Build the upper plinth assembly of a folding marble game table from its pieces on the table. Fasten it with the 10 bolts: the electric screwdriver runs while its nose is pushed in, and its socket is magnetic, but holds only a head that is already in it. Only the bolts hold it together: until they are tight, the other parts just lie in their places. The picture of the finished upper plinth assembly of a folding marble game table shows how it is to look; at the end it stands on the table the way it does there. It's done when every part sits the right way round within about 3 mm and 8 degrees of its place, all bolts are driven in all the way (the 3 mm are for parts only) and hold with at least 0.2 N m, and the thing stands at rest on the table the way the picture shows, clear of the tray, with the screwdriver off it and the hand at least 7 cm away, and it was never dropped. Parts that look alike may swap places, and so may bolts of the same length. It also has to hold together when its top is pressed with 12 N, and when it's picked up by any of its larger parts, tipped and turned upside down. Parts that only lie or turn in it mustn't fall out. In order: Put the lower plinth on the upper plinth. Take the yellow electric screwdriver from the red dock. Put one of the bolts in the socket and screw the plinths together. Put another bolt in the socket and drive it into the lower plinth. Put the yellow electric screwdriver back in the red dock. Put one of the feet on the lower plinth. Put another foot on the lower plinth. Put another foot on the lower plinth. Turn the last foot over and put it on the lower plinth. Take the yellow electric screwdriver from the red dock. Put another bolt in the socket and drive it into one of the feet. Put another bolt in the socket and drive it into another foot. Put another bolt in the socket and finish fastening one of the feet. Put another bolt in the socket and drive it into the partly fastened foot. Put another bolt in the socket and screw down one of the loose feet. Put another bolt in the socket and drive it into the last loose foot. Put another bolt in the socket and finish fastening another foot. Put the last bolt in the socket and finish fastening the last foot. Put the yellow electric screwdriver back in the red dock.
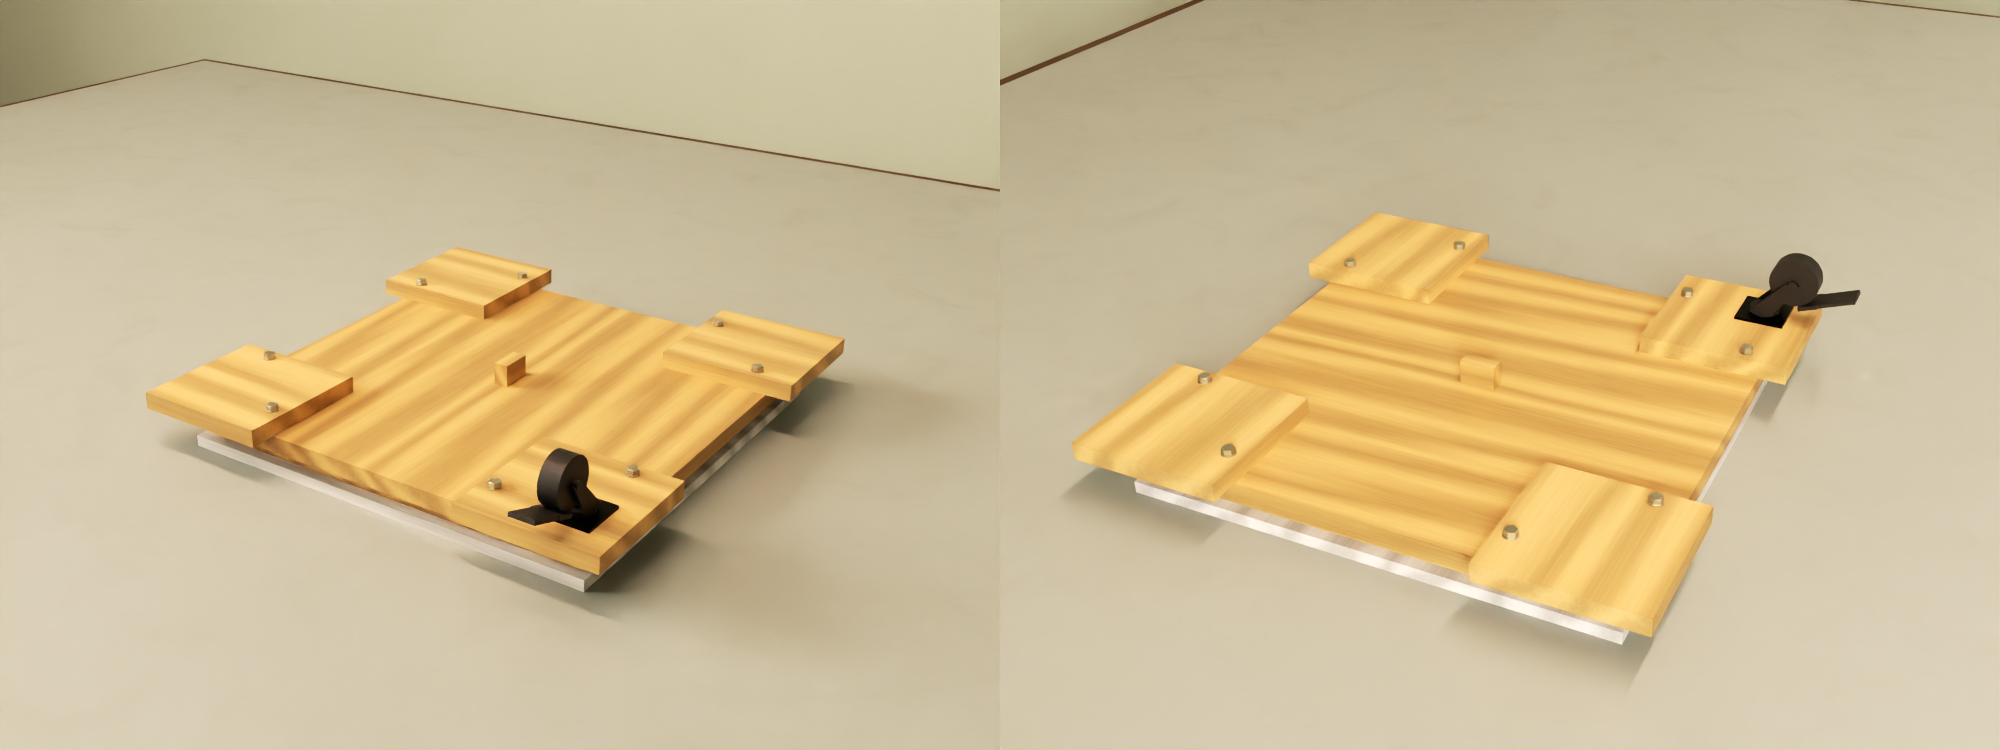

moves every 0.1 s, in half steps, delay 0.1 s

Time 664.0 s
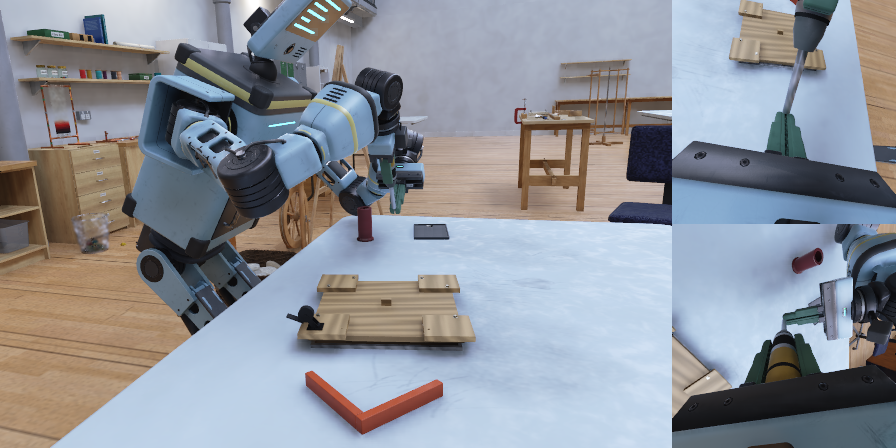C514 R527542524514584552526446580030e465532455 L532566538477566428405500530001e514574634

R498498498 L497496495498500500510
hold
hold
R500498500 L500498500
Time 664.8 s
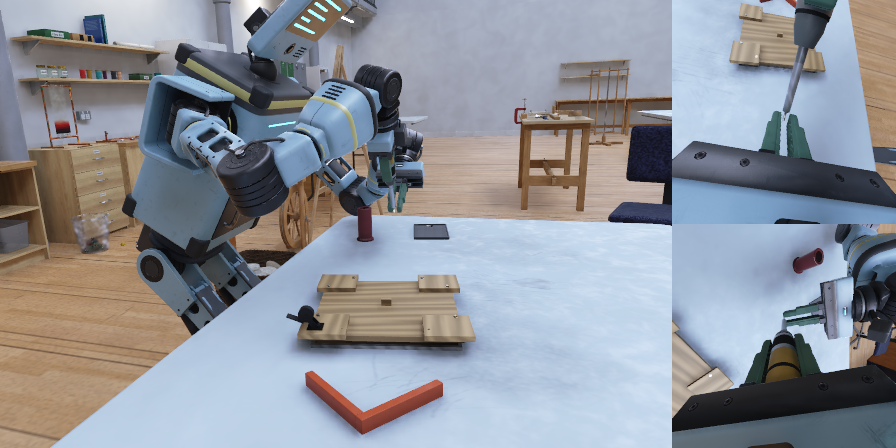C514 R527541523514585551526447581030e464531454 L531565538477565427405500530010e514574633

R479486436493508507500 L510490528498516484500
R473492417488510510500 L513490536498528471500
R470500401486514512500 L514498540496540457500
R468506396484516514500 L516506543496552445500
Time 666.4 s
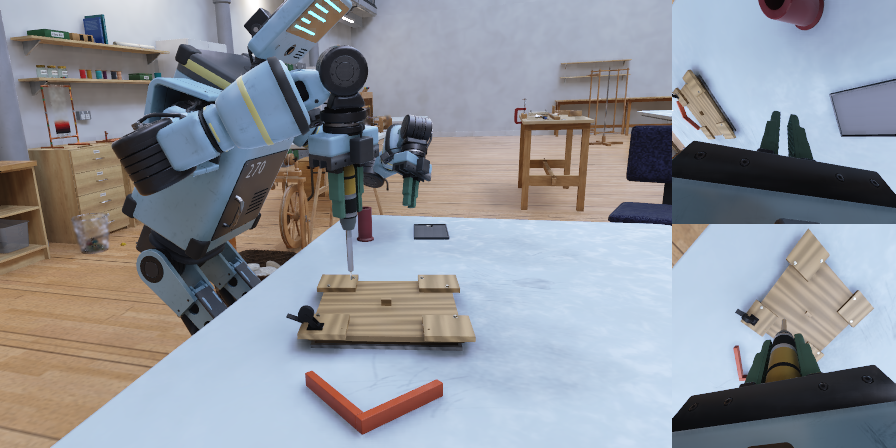C514 R501545443500600509570494571030e430518441 L545571572485588455574540554012e528557662

R486534454492508503500 L518514545502582460500
R493532475494504501500 L520512545503584462500
R499526492 L520512547505586464500
R500516498 L520512545505588466500
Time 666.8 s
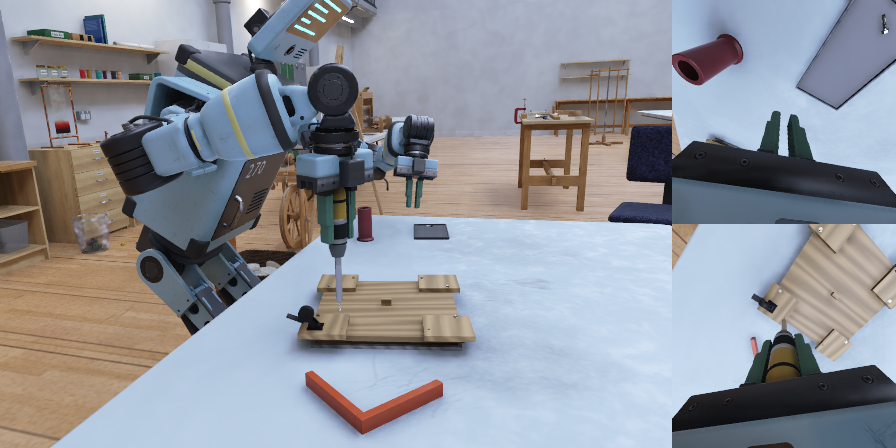C514 R498552432498600502574500567030e426519441 L549574582488593466599512498012e529552668

L520514545505590468500
R500500500 L518514545506588471500e500474526
L520512545506588473500
L520510545508590475500
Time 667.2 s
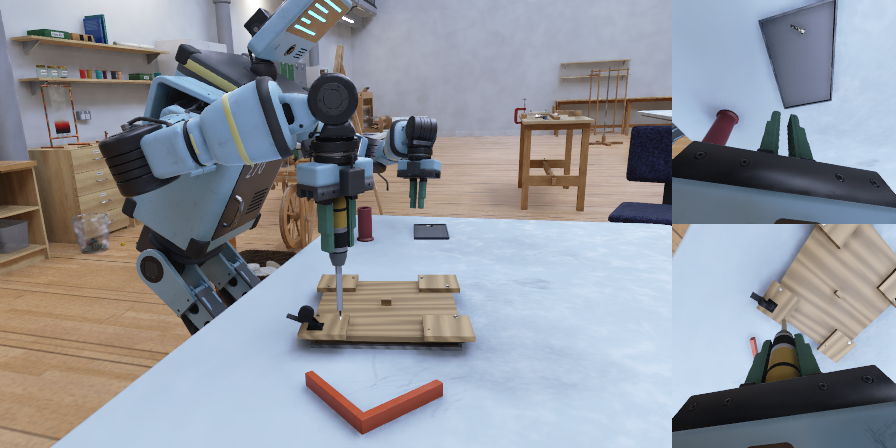C514 R498554432498600501574500567030e425519441 L553577592491597477578492437012e530547673

L520512547509592479500
L520512545509592481500
L520512545510590483500
L518512545510590487500
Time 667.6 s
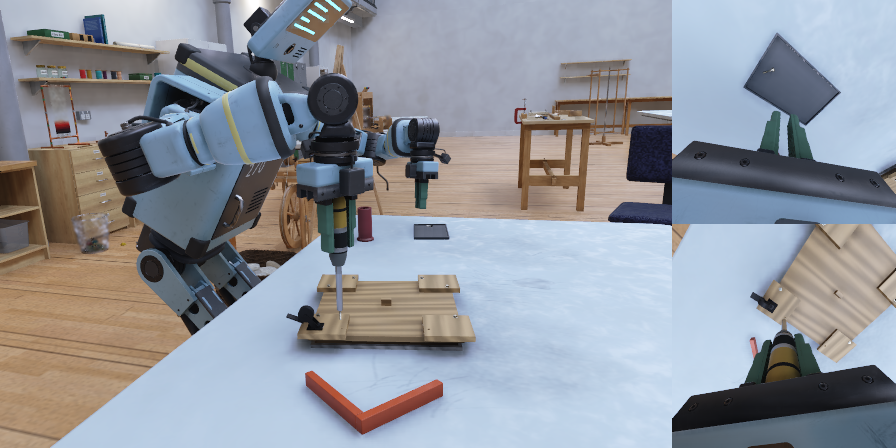C514 R498554432498600501574500567030e425519441 L557579602495599488520489403012e530543677

L518516543510584489500
L517522537509572491500
L512528526507556493500
L508528517505538495500
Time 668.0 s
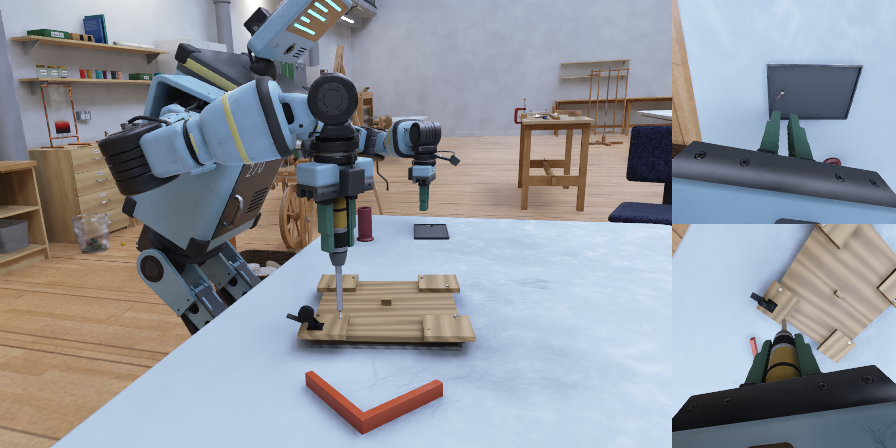C514 R498554432499600501574500567030e425519441 L561583611498600498459497409012e529540681

L503526508503518496500
L501518504502506498500
hold
L500502500
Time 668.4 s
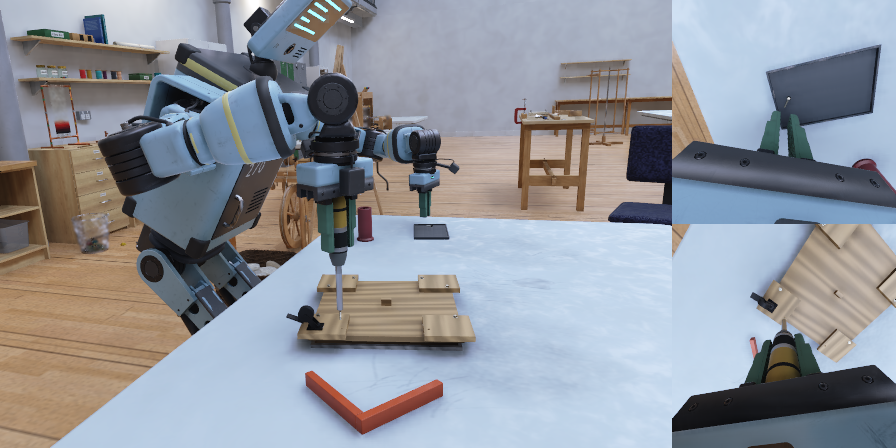C514 R498554432498600501574500567030e425519441 L562588613501600500444501417012e528541682

hold
hold
hold
hold
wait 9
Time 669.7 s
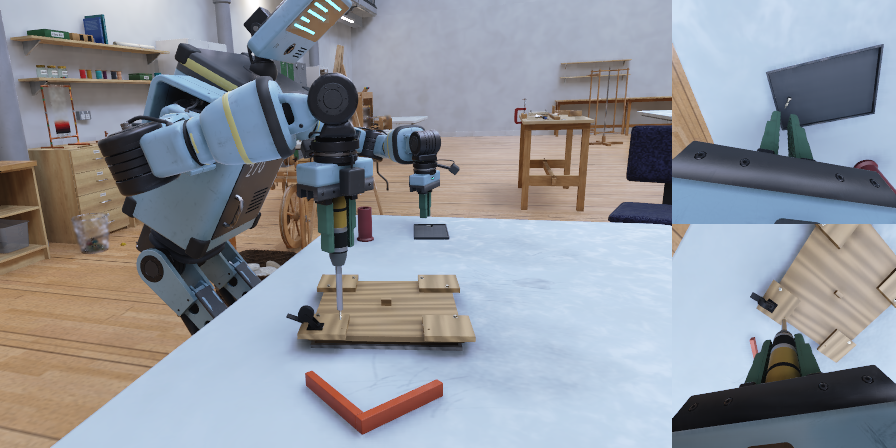C514 R498554432498600501574500567030e425519441 L562588613501600501444501417012e528541682

R500502502
R499512504
R501518504
hold
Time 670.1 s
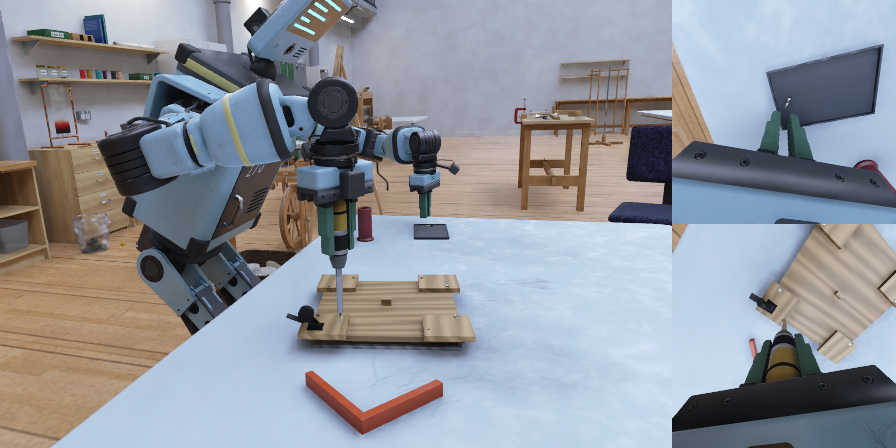C514 R498556432499600501574500567030e425519441 L562588613501600501444501417012e528541682

hold
R500498500
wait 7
R500498498
hold
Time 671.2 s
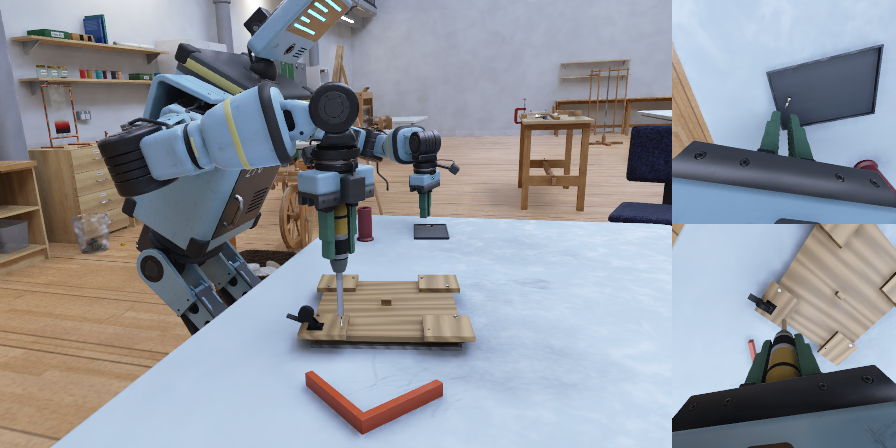C514 R498557432498600501574500567030e424519441 L562588613501600501444501417012e528541682

R502498500
hold
hold
hold
